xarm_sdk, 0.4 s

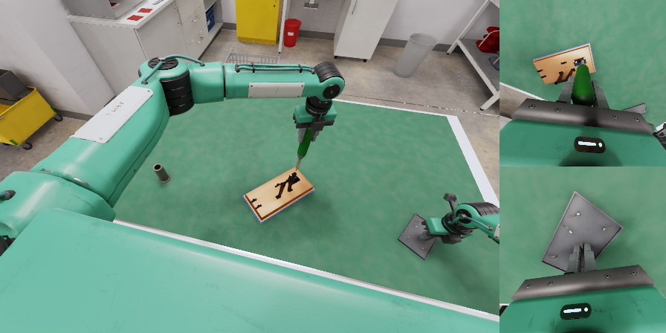R 487 -551 15, 0 0 -100, 15 -99 0, 8. L 627 -59 267, 2 0 -100, 34 -94 0, 33. Base. Camera 127 14 773, 56 14 -82, 23 -97 0
right.set_servo_cartesian([486.5, -551.2, 15.0, 180.0, -0.1, 8.3])
right.set_gripper_position(59)
left.set_servo_cartesian([626.7, -59.0, 267.4, 179.8, -1.4, 20.1])
left.set_gripper_position(256)
base.move(0.0, 0.0, 0.0)

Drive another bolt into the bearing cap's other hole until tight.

right.set_servo_cartesian([486.4, -552.3, 14.6, 180.0, -0.1, 8.3])
right.set_gripper_position(0)
left.set_servo_cartesian([626.8, -59.3, 268.5, 179.8, -1.4, 20.1])
left.set_gripper_position(182)
